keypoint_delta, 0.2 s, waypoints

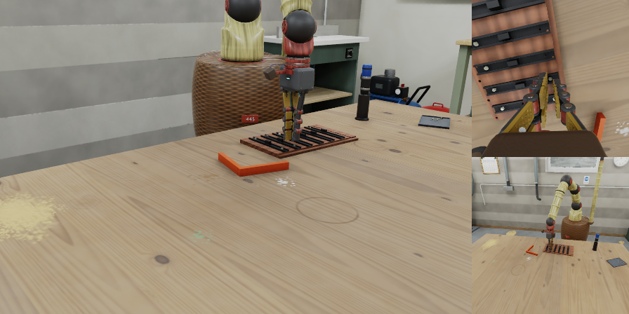R 161 338 1213, 1 100 -1, 46 -1 -89, 9. Base. Camera 389, 0 32 95, 100 -2 0

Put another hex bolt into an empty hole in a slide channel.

R522486514498500507503500496
